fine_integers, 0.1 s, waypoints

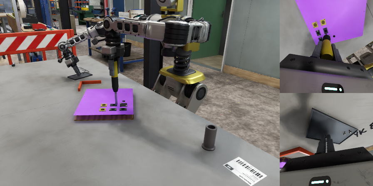R 415 -511 26, -33 23 -91, -57 -82 0, 6. L 429 87 198, 0 0 -100, -86 -50 0, 30. Base. Camera 836 921 485, -50 -77 -39, -84 55 0
41520,-51104,2599,-28237,8763,5950,620,42917,8653,19793,-27194,15656,6,3020,0,0,0

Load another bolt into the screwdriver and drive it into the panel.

41265,-51327,2095,-27866,9456,6000,0,42900,8635,19399,-27272,15561,36,2047,18,2,0
